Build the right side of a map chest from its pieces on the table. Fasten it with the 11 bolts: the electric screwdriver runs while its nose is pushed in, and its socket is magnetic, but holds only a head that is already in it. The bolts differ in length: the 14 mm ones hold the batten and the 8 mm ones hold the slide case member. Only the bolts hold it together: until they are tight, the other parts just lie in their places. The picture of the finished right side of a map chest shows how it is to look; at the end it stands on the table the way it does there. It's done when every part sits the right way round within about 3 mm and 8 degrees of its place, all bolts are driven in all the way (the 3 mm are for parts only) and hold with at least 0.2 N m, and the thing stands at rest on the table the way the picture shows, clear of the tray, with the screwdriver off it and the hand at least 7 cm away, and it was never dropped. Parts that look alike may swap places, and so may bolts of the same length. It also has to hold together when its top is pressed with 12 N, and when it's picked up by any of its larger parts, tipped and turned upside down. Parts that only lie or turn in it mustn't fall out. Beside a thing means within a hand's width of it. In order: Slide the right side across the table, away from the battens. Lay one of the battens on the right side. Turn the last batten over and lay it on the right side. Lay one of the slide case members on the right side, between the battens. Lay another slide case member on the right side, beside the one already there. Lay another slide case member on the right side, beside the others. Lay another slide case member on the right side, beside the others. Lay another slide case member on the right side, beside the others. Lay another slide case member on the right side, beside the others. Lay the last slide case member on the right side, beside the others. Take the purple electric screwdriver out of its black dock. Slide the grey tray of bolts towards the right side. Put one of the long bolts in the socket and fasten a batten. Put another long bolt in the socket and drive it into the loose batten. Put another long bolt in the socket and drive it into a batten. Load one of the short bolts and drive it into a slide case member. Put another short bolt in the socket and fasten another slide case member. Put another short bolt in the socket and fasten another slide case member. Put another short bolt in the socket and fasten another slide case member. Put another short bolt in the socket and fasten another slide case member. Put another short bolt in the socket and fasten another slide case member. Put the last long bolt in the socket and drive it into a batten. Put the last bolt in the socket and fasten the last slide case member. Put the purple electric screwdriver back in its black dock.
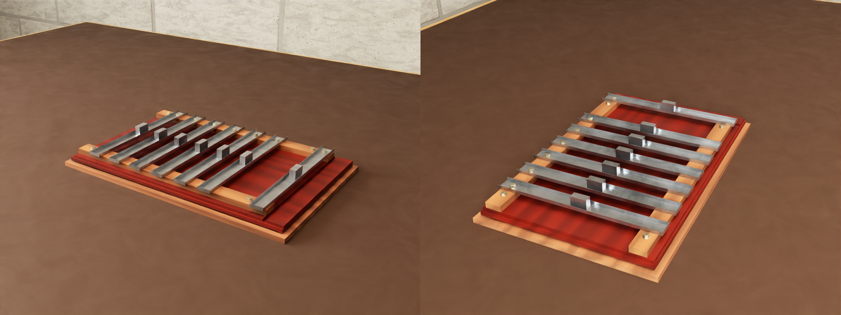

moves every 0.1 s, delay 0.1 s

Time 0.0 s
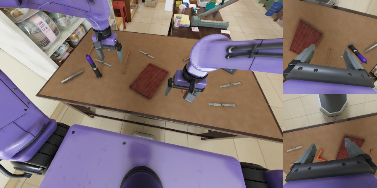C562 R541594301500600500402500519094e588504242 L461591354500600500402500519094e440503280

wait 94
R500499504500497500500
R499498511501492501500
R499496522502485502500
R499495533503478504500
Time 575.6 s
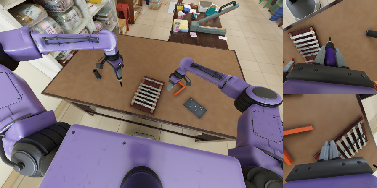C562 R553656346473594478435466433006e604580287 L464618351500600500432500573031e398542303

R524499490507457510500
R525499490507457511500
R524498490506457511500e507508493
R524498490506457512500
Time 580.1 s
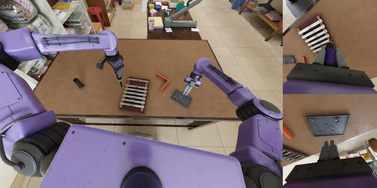C562 R580655336478588458589500454006e610589279 L464618351499600500432499573031e399542303

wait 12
R500502500500500500504
R499510500
R499521500
R498533499
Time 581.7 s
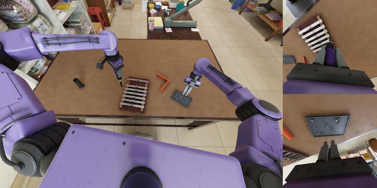C562 R580657336478588458589500454010e610589279 L464618351499600500432499573031e399542304

R498538499
R499535499
R499525500
R500514500
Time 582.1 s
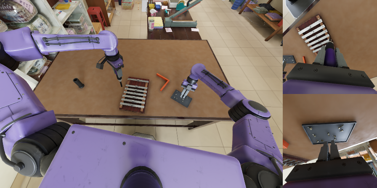C562 R580668336478588457589500454010e607594280 L464618351499600500432499573031e399542303

hold
hold
hold
hold
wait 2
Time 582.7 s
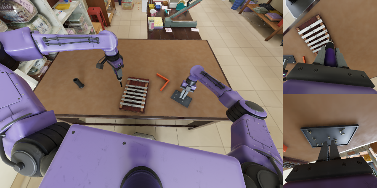C562 R580670336478588458589500454010e606595281 L464618351499600500432499573031e399542303

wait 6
R500502500500499500500
R501505500
R501508500
R501509500e497507499
R500508499
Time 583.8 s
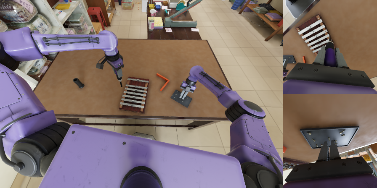C562 R580672336479588458589500455010e605596281 L464618351499600500432499573031e399542303

R500505499
R500503499
hold
hold
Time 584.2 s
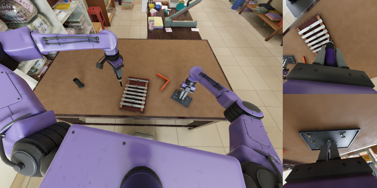C562 R580673336479588458589500455010e604597281 L464618351499600500432499573031e399542303

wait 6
R500501500500500500489
hold
hold
hold
